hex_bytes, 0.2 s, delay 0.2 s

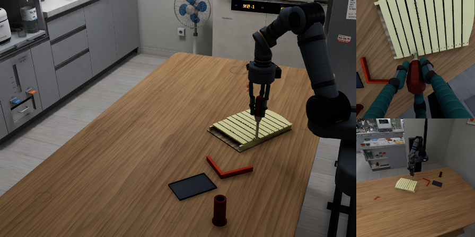R 303 791 1452, 0 100 0, 43 0 90, 32. Base. Camera 945, -1 49 87, 100 2 0

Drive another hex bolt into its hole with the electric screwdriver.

8588387F785B75E7FCD87800800800
